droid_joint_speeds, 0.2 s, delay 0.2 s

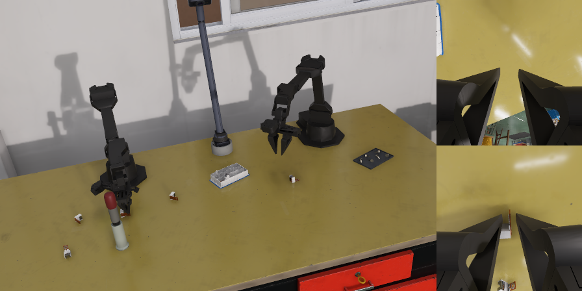R joints 2 1 129 -1 51 97, 353 -465 32, -1 -2 -100, 100 -8 -1, 17. L joints 42 17 74 1 76 -6, 423 138 192, 16 -17 -97, 74 67 0, 23. Camera 1875 -343 1095, -86 15 -49, 23 97 -10

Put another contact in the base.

[0.00, 0.04, 0.02, 0.00, -0.07, 0.00, 0.74, 0.00, 0.00, 0.00, 0.00, 0.00, 0.00, 0.64]
